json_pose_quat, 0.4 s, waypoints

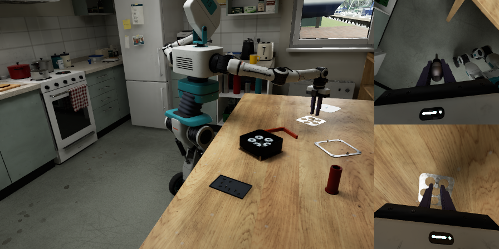R 518 -579 46, 0 0 -100, -13 -99 0, 24. L 422 392 260, 1 0 -100, -26 -97 0, 29. Base. Camera -1045 -1295 650, 56 74 -39, 78 -62 -5
{"right": {"position": [0.518, -0.579, 0.046], "rotation": [0.000, 0.998, -0.063, 0.000], "gripper": 0.024}, "left": {"position": [0.422, 0.392, 0.260], "rotation": [0.001, -0.991, 0.132, -0.004], "gripper": 0.029}, "base": [0.000, 0.000, 0.000]}

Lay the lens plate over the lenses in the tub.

{"right": {"position": [0.518, -0.579, 0.017]}, "left": {"position": [0.422, 0.392, 0.261], "gripper": 0.000}}
